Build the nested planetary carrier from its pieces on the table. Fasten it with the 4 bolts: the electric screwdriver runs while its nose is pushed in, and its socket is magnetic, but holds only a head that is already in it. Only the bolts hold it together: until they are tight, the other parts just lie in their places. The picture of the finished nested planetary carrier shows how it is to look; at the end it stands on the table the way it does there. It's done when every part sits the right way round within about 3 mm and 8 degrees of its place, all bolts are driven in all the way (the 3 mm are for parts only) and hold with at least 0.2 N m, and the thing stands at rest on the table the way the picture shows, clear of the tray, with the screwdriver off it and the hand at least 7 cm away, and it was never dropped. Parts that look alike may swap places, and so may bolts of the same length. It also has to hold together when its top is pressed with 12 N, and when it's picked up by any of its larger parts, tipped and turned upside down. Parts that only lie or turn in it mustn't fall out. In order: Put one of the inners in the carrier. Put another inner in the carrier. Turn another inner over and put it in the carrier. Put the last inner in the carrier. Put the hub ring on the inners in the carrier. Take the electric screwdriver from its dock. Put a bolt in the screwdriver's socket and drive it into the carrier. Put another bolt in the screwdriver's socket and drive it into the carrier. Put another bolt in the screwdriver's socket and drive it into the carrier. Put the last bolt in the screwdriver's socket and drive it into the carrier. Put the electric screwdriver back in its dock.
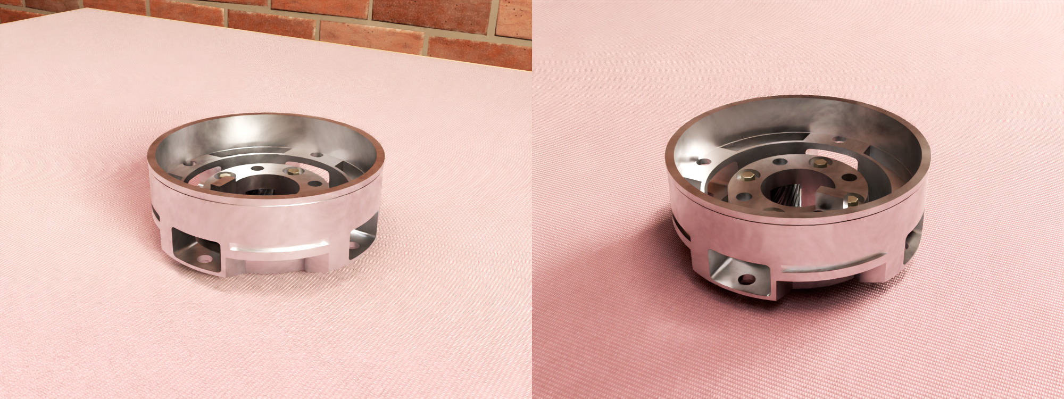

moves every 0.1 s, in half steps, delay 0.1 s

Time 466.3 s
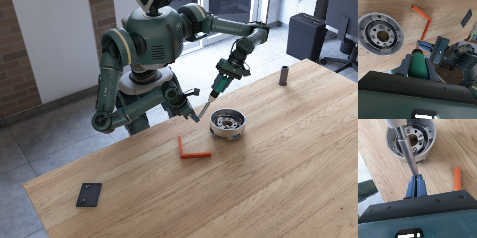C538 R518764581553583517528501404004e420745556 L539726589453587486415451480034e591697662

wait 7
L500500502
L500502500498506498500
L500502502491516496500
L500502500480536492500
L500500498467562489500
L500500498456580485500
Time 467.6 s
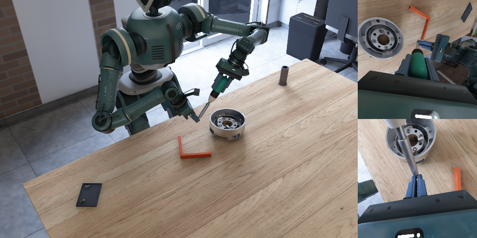C538 R518763581553583517528501404004e421745556 L539727589452587486412452501034e591699662

L500498498451588484500
L500500500449588485500
L502500500452586486500
L500498498462568488500
R500500500 L500498500480536492500
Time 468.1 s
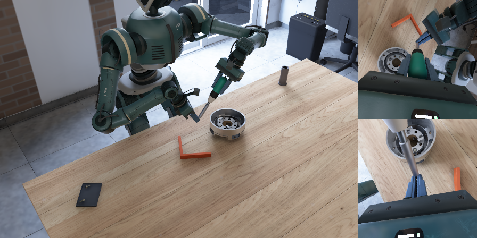C538 R518763581553583517528501404004e421745556 L540727587452586485441480578034e590703660

L500498500493510497500
hold
hold
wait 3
L502500500
hold
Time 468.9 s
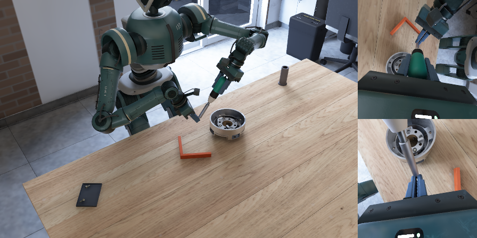C538 R518763581553583517528501404004e421745556 L540727587452586485448485584034e590703660

hold
hold
L500498500
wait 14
R500500500500500500514
hold
hold
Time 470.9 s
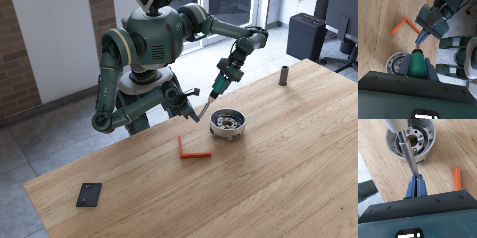C538 R518763581553583517528501404008e421745556 L540727587452587485448485584034e590703660

hold
hold
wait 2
L500496502
R498498500 L502492502
R494494499 L507488503500500500500
